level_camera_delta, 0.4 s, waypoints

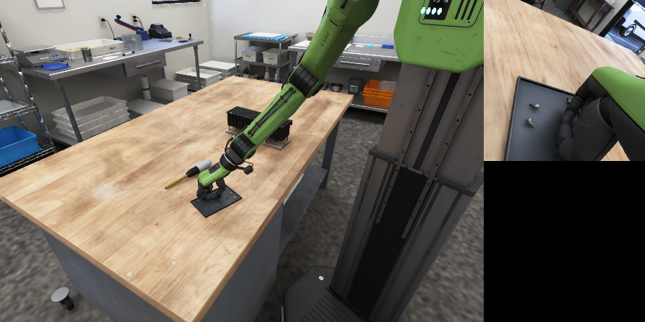R -112 607 702, -10 99 -2, -96 -10 -26, 0, tips 18 38 106, 19 51 108, 7 44 69, -10 40 62. Base. Camera 606, 0 54 84, 100 0 0

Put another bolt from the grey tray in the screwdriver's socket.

R499485501499500501500t500504498i501496498m500500495r500501497 B500500500
